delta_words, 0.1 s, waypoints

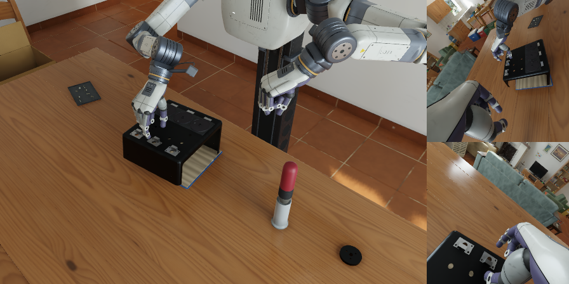R -168 673 815, 4 100 -8, -57 -4 -82, 31, tips 15 15 124, 15 79 125, 6 44 74, -10 40 66, -21 39 59. L 149 539 726, 0 100 0, 100 0 -5, 4, tips 16 -33 124, 16 -61 125, 6 -43 74, -10 -40 66, -22 -40 59. Base. Camera 1611, 0 66 75, 100 0 0

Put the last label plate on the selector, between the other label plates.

R down 1 tipaway 0 close 2t500504500i500496500m500500500r500500500l500500499 L right 0 tipaway 0 open 1t500499500i500500500m500500500r500500500l500500499 B500499500
